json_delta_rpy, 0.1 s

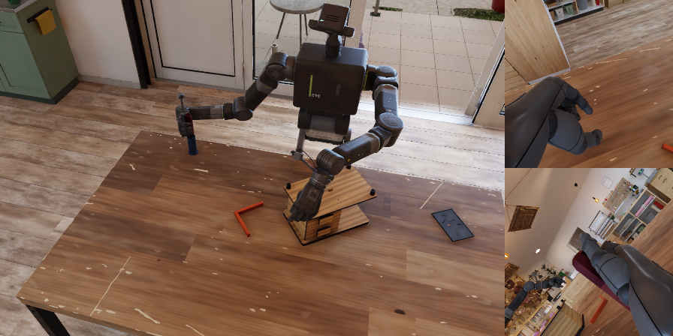R 238 -549 942, 31 93 21, 91 -35 21, 0, tips 64 96 80, 23 80 105, 5 84 111, -13 78 106, -32 69 91. L 704 -19 1003, 0 -42 -91, -100 0 0, 15, tips 15 -26 125, 15 -68 126, 7 -43 74, -10 -41 66, -21 -39 59. Base. Camera 1602 102 2065, -70 -20 -69, -27 96 -1

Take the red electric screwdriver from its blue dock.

{"right": {"position": {"x": -3.7, "y": 2.0, "z": -0.3}}}
